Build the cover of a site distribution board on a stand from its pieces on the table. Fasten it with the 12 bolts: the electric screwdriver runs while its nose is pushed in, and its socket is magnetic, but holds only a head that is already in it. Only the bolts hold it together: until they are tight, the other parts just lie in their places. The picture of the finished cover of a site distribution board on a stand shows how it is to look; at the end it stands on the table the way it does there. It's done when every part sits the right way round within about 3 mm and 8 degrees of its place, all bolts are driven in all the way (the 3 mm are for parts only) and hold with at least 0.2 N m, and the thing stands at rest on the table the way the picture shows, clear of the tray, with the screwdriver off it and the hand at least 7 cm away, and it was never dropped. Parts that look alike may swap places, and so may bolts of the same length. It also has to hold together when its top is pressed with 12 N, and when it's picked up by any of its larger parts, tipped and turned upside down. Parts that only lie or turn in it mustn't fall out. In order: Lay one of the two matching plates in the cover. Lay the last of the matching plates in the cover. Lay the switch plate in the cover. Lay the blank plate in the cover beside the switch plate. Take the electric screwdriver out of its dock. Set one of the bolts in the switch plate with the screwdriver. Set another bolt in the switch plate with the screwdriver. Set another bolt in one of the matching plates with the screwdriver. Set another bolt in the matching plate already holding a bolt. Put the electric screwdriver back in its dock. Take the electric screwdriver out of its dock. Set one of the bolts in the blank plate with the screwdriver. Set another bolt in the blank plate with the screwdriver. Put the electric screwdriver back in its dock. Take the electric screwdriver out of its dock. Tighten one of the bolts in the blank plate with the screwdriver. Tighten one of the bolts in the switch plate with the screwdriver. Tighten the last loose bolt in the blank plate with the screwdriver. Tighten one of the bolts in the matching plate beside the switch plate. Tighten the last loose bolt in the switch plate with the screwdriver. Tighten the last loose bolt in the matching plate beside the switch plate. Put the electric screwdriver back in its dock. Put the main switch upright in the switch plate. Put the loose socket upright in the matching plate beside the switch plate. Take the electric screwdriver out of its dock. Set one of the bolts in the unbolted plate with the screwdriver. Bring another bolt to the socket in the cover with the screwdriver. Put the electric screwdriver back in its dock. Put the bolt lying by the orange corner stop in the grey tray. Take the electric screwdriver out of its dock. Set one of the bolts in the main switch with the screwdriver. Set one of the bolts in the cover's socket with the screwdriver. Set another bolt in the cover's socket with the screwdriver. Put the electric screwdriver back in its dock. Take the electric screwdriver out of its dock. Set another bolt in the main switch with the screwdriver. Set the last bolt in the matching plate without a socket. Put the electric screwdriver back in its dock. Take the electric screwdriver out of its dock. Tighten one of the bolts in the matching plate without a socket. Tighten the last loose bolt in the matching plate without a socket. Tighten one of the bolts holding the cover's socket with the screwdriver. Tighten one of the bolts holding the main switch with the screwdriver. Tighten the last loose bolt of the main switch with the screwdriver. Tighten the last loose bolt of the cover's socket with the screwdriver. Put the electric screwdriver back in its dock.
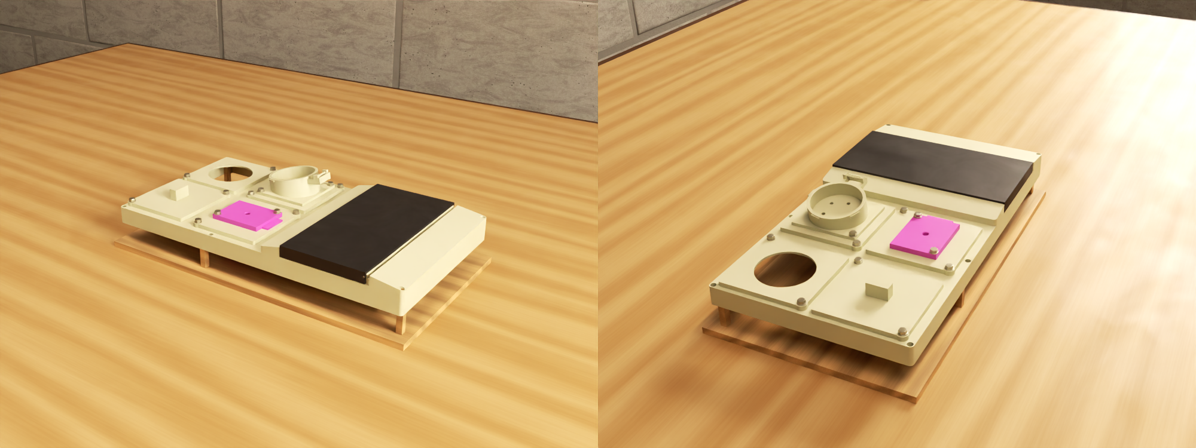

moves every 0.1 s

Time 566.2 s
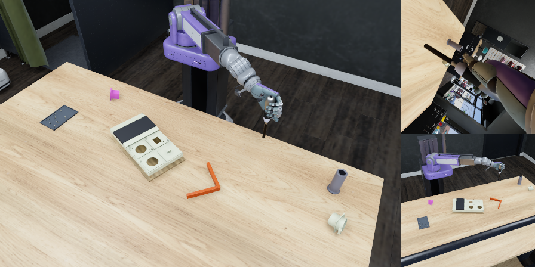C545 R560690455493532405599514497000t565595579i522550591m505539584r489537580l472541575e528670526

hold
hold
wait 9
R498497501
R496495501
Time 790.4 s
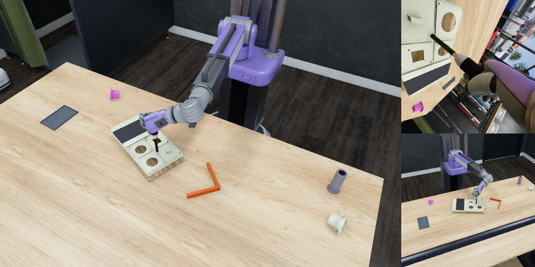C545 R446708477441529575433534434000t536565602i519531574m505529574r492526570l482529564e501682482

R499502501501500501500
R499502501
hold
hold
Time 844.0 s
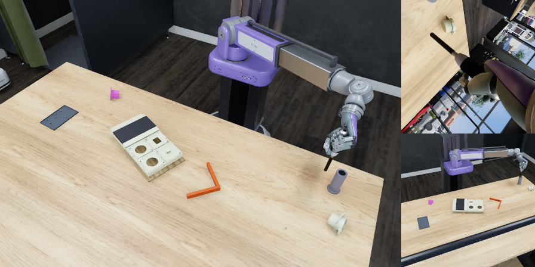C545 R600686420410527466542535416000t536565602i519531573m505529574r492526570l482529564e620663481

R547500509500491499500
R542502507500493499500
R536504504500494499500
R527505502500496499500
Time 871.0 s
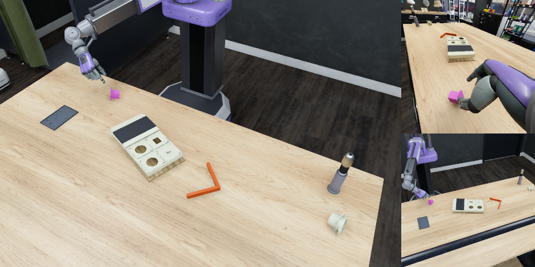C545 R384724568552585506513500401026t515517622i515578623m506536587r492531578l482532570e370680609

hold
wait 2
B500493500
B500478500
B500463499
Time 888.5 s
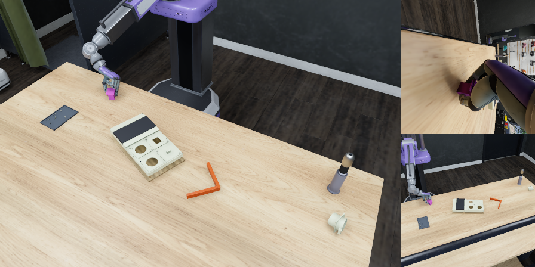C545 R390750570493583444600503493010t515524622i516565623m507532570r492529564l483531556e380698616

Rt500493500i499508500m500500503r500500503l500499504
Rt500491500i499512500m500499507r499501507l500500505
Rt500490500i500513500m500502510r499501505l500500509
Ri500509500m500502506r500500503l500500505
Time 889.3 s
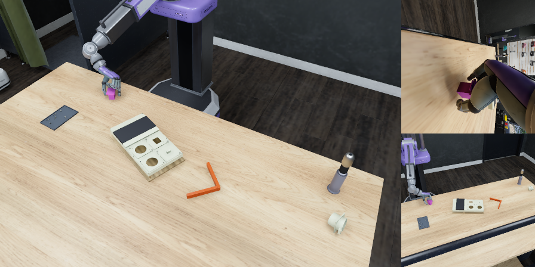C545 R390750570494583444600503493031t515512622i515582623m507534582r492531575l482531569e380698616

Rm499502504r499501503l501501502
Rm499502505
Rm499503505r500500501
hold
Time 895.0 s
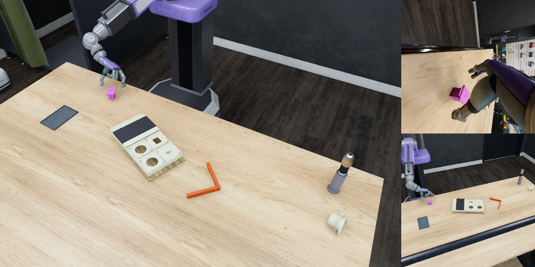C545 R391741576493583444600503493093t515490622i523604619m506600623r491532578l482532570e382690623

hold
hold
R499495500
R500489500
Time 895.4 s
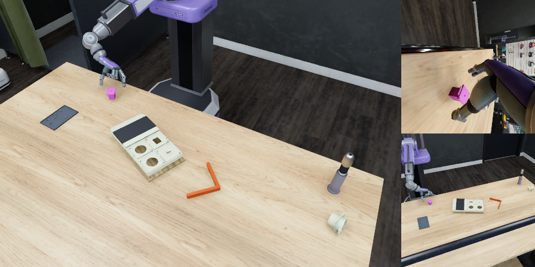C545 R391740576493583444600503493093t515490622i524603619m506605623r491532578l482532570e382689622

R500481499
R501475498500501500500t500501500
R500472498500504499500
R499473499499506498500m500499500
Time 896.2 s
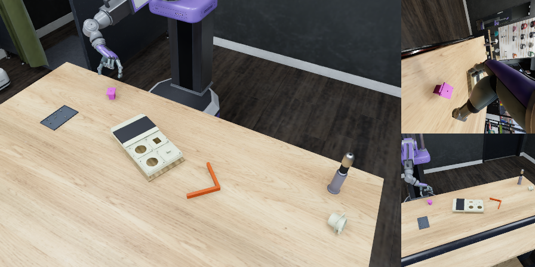C545 R391724575486583446595496469093t515494622i524602619m506603623r491531578l482532570e385677626

R501499500499518494500t500513502i500494502m500493501r500499496l501499496
R501499500499518494500t500514501i500494502m500493500r500499496l502499496
R501499500499518495500t501517500i499493502m500492500r500499496l502500496
R501499499499519495500t500509499r500499496l502500496
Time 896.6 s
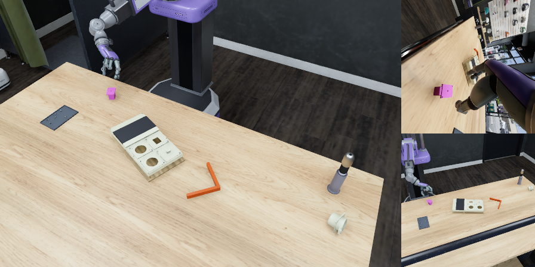C545 R391724574479584450583488445067t516512624i523594622m506593624r491530574l483531564e391679631

R500499499499518495500t500487498i500503499m500505499r500501503l500500503
R500499499499518495500t499485498i501502499m500504499r500501503l500501504
R500499499499518494500t500487498i501503499m500505499r500501503l500501503
R501499499499518494500t500496499m500501500r500501502l499501502
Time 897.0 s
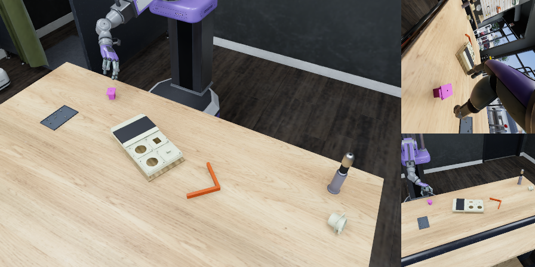C545 R391724574474586456563481425084t515498622i524596621m506597623r492531577l483532567e397679634

R501499500499518495500t500499500l499501502
R500499500499519495500t500501500i500499500m500498500r500500501l499501504
R500499500499519495500l500500503
R500499499499518495500t500502500i500498501m500498500l500500501
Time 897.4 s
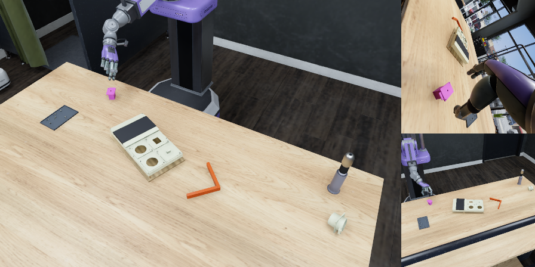C545 R391725574470588464538477411082t515499622i524596621m506596623r492532578l482532570e404680636

R500499499499518495500l500500501
R501499499499518495500t500502500i500498501m500498500
R501499499499518495500
R501499499499518495500t500501500m500498500
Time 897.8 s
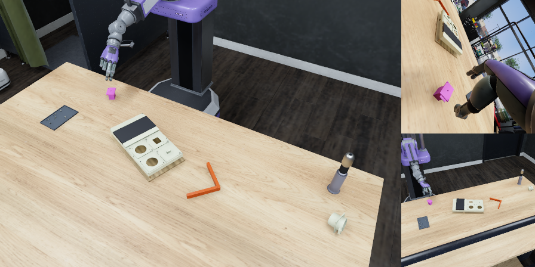C545 R391725573468590472511474404078t515501622i524594622m506594623r492531578l482532571e411680636

R500499499499519495500t500502500i500499500
R500498499499518494500t500507501i500496501m500496501r500499498l501500498
R500498499499518494500t500513500i499493501m500493500r500499496l501499496
R500499499500519494500t500513500i499492501m500492500r500499496l502499496
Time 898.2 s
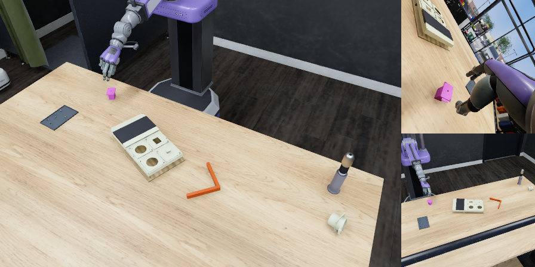C545 R391725573469593480483473405063t515511622i523588623m506588623r492531576l482532568e417679633

R499499499500519495500t500497500i500501500m500501500r500501501l500501502
R499498499499519495500t500493500i501502500m500502500l500501502
R499498500499519495500l500501502
R499499500500519495500t500498500l500500502
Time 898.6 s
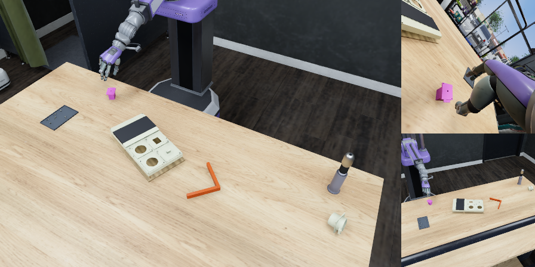C545 R391725572472595487455475414068t515506622i524589623m506589623r492532578l482532569e422678628

R499499499500519494500t500505500i500497501m500497500r500499499l500500501
R499499499499519494500t500510500i499495501m500495500r500499496l501499497
R499499499499518495500t501515499i499493501m500493500
R499499499500518495500t500509499m500495499r500499496l502499496
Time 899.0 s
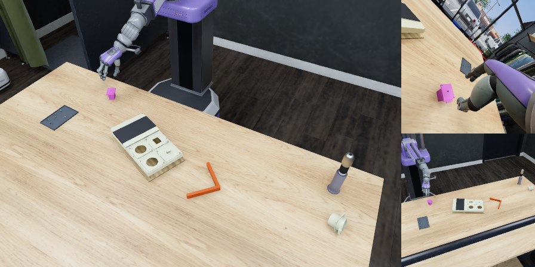C545 R390725572477597493432479430050t516518622i523583624m506583623r492531575l483531567e426677622

R498499499500518494500t500508499i500496500m500495499r500499496l502500496
R499499499499519494500t499500500i500499500m500499500r500499496l501500496
R499499500500518495500t499489500i501504499m500504500r499501503l500501503
R499499500500518495500t499490500i501503499m500503500r499500505l499500504
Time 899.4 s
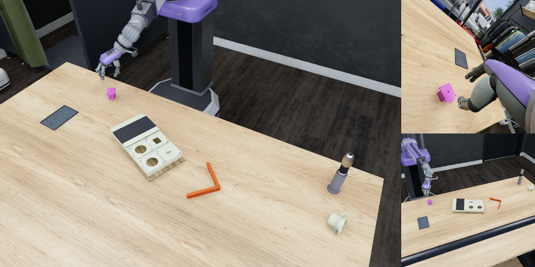C545 R390725572484599498414485451053t515515622i524583623m506583622r491530574l483531565e427675615

R499499499500518494500t500493500m500502500r500501504
R499499499499518494500t500499500m500499500r500501502l499501505
R499499500499518494500t500501500i500498500l500501504
R499499500500518495500t500506500i499495500m500496500r500500498l500501501
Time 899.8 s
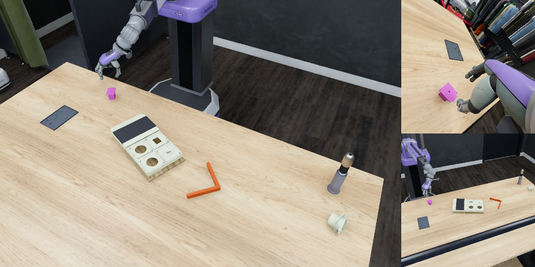C545 R390725571492600500403493477055t515513622i524582623m506583622r491532578l482532570e427673607

R499501499500517495500t501511499i499492500m500494499r500499496l501499496
R499502499500516495500t501507499i499495500l502499496
R498503499500513496500t500496500i500502500m500501500r500500502l500501502
R498504499500510497500t499493501m500503501r500501503
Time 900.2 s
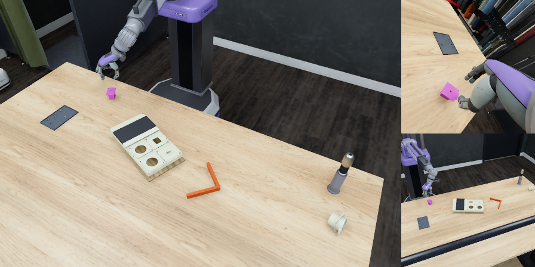C545 R390726570499600501400499498047t515517621i523579623m506579622r491531577l482532568e426673599

R499505499500506498500
R500505500500503498500l500500502
hold
Ri500501500l500500501
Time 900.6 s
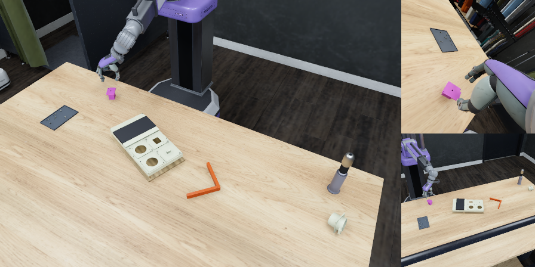C545 R390728570501600501400501502052t515514622i523581623m506581623r491532578l482532570e425674597

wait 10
R500500500
R502503499
R505508499500499500500
R509516497500498500500
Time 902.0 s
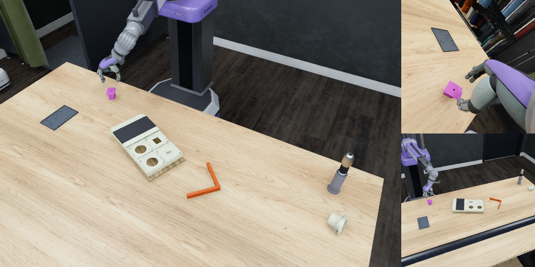C545 R391730569501600501400501502052t515514622i523581623m506581623r491532578l482532570e425675597

R511521495500498500500
R511521495499498500500
R509518497
R504511499500499500500
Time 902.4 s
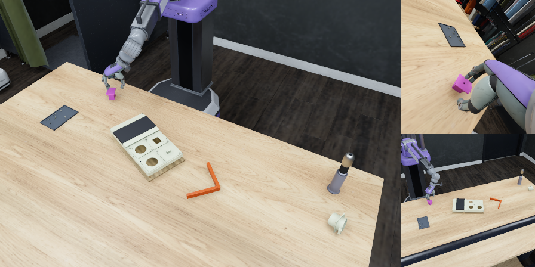C545 R396738567500600501400500499052t515514622i523581623m506581623r491532578l482532570e429683595

R501505500
hold
R500500501
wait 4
R500500501
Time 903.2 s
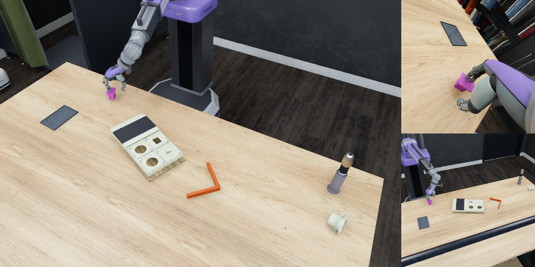C545 R396740567500600501400500499052t515514622i523581623m506581623r491532578l482532570e430685595

R499501501
R499501501
hold
R500500501
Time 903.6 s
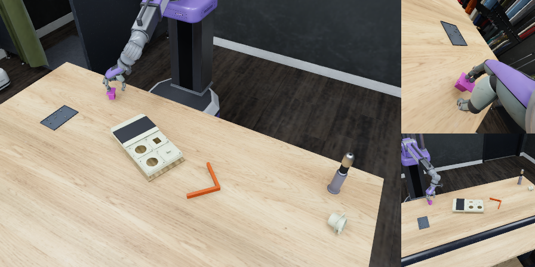C545 R396741567500600501400500499052t515514622i523581623m506581623r491532578l482532570e429685595

R500501501
hold
R500499501
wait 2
R499499501
hold
Rm501500500
hold
R499498502
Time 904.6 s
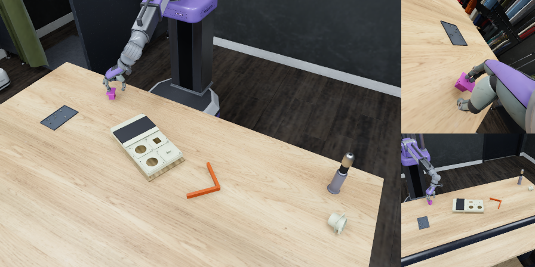C545 R396741567500600501400500499052t515514622i523581623m507581623r491532578l482532570e429685595

R497497502
R491497501m499500500
R484499501
R484502501
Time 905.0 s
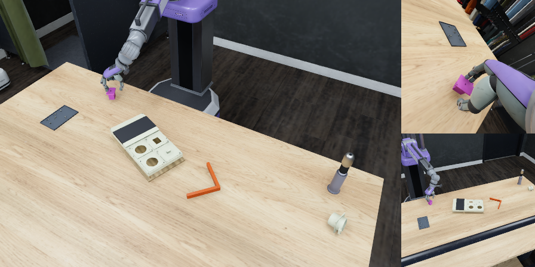C545 R393740567500600501400500499052t515514622i523581623m506581623r491532578l482532570e426685595

R488506501
R493507501
R497505501
R500502501
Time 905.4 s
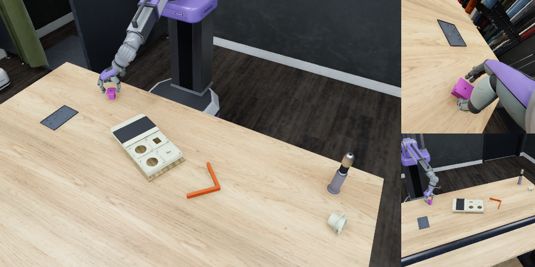C545 R389743567501600501400501499052t515514622i523581623m506581623r491532578l482532570e424687595

R500500501
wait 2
Ri500499500
Rt500504500i500496500m500496500
Rt501503500i500497500m500499500
Rt501510498i500495500m500495499r500499497l501500498
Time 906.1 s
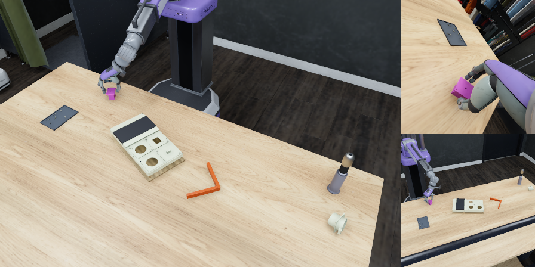C545 R389744567500600501400500499048t515516622i523578623m506579623r491532578l482532570e424687595

Rt501517496i500492499m500492498r500499496l502499496
Rt501519495i499490499m500490498r500499496
Rt501513497r500499496l502499496
Rr500499496l501499496
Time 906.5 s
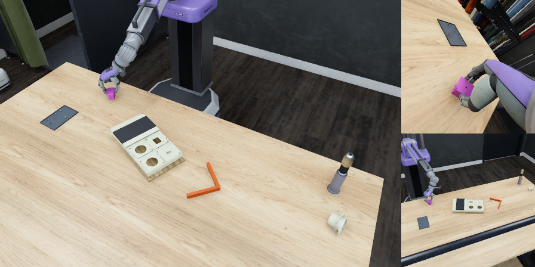C545 R389744567500600501400500499035t515524620i523574623m506575622r492531574l483531566e424687595

Rt501513497i500491499m500492498r500499496l501499496
Rt501515496i500490499m500491498r500499496l501499496
Rt501516496r500499496l501500497
Rt502518495i499490499m500491498r500499496
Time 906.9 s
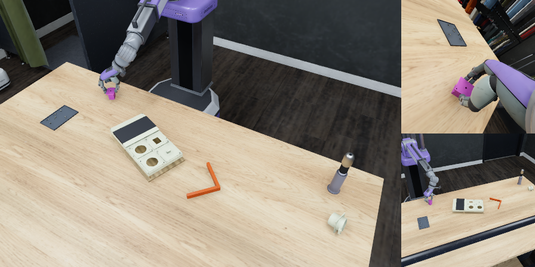C545 R389744567500600501400500499035t515524621i524573623m506574622r492529569l484530560e424687595

Rr500499496l500501498
Rr500499496
Rr500500496l500501498
hold
Rr500500497
hold
Rr500500498
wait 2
R500497501
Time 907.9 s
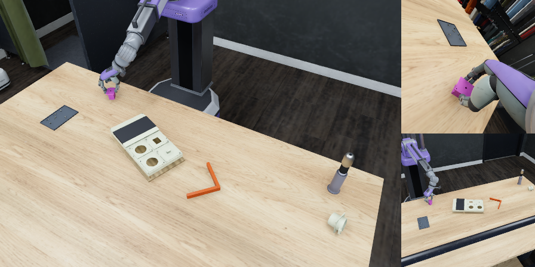C545 R389743567500600501400500499035t515524621i524573623m506574622r492528564l483531557e424687595

R500495501t502519495
R500492501
R499492501
R499493501
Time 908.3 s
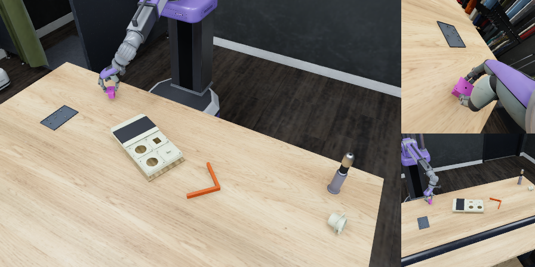C545 R389741567500600501400500499035t515524621i524573623m506574622r492528564l483531557e424685595

hold
R500497501
hold
Rt503518494
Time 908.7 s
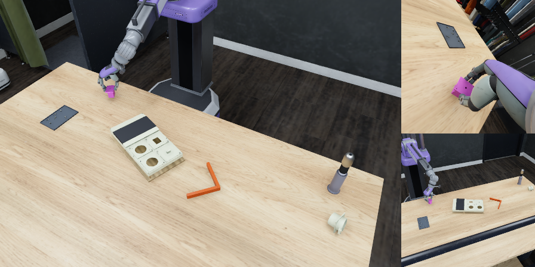C545 R389740567500600501400500499035t515524621i524573623m506574622r492528564l483531557e424684595

hold
hold
Rt501518494i499489498
hold
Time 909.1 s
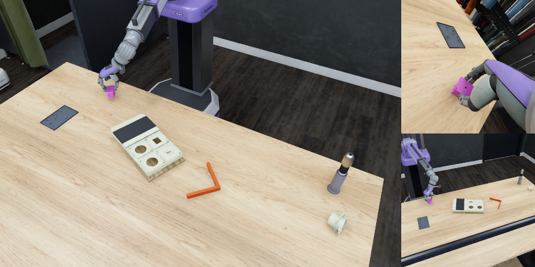C545 R389740567500600501400500499035t517524621i524574623m506574622r492528564l483531557e424684595

hold
hold
hold
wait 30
R499497501
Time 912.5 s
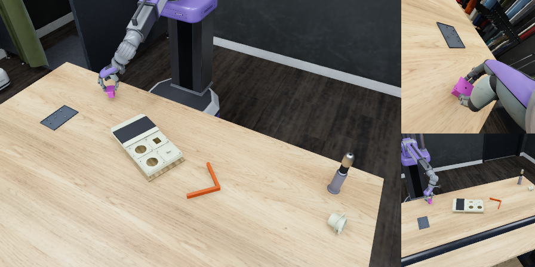C545 R389740567500600501400500499035t516524621i524573623m507574622r492528564l483531557e424684595

R499494501
R500488501
R500481501
R500475501i499490499
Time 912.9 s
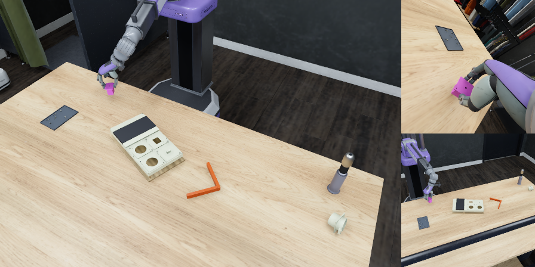C545 R389734567500600501400500499035t516524621i524573623m507574622r492528564l483531557e424681595

R500470502
R500469502
R500472502
R500479501i499489498
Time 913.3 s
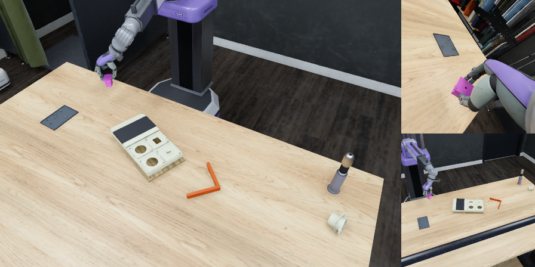C545 R390722568501600501400501498035t516524621i524574623m507574622r492528564l483531557e424670596

R500487501
R500492501
Ri499490498
hold
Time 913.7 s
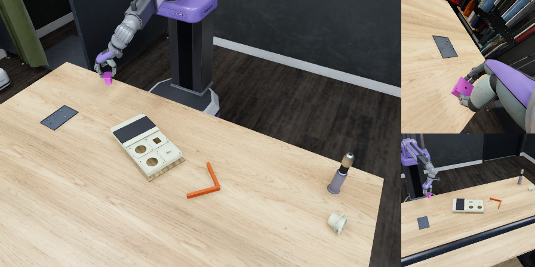C545 R390720567500600501400501499035t516524621i524573623m507574622r492528564l483531557e424667596

R499499501
hold
hold
B507506500
B518516500
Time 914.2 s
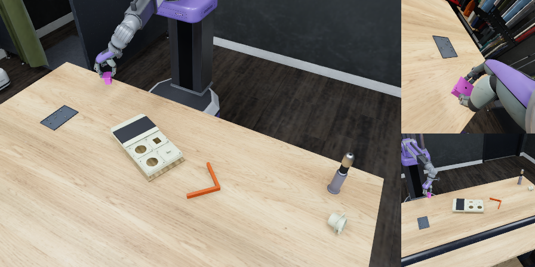C545 R390719567501600501400501499035t516524621i524573623m507574622r492528564l483531557e424667594

B528526500
B535532500
B540536500
B539535501
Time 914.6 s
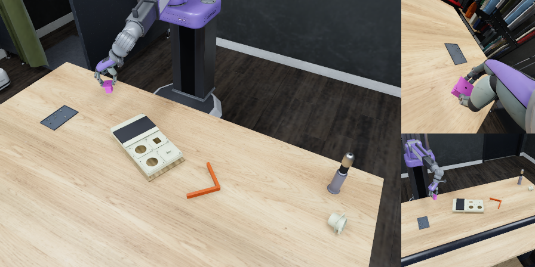C545 R394720547500600501400501499035t516524621i524573623m507574622r492528564l483531557e429667576

B533529501
B523520500
B511511500
hold
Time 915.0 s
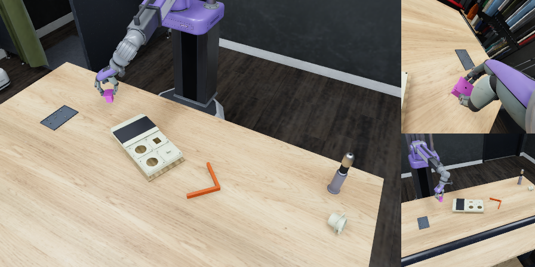C545 R398720533500600502400500498035t516524621i524573623m507574622r492528564l483531557e432667562

hold
hold
hold
hold
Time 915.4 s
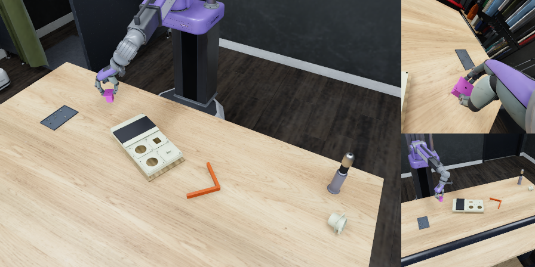C545 R398720534500600501400500498035t516524621i524573623m507574622r492528564l483531557e432667562

Rt501519494
hold
hold
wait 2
R501499500
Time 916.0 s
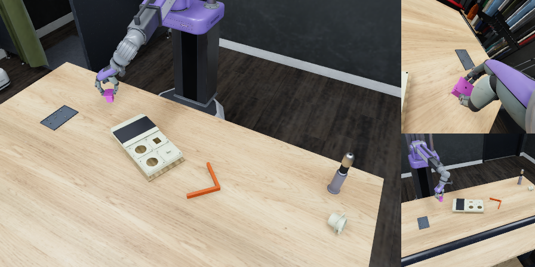C545 R398720534500600501400500498035t516524621i524573623m507574622r492528564l483531557e432667562

R503499497500498500500
R508499493500496499500
R514499487499494499500t502519494
R520499480498492499500
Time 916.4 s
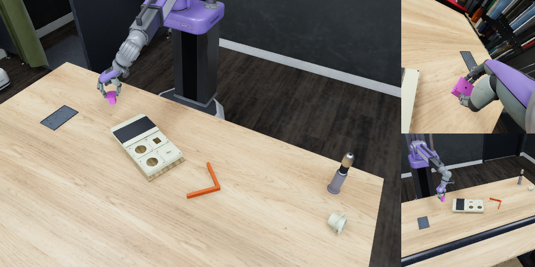C545 R403720529501600501400501492035t516524621i524573623m507574622r492528564l483531557e435667560

R528498473499489498500
R534497469499487498500
R537497468498487498500
R538498467498486497500
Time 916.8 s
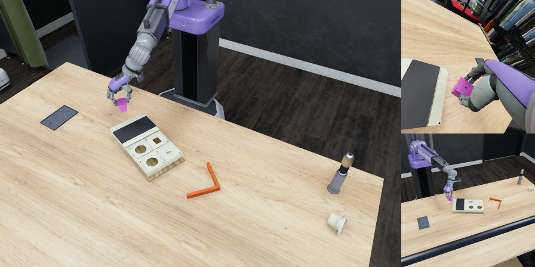C545 R418720515504600500404504473035t516524621i524573623m507574622r492528564l483531557e444667553

R537498467498486497500
R536499467498486497500
R535499466498485497500
R536500465498485497500
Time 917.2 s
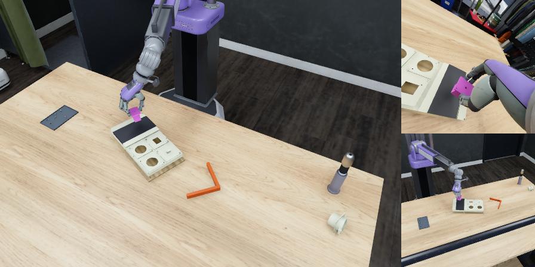C545 R433720500508600499412507453035t516524621i524573623m507574622r492528564l483531557e453666544

R535501467498487497500
R534503470498488497500
R530508473498490498500
R526512477498492499500
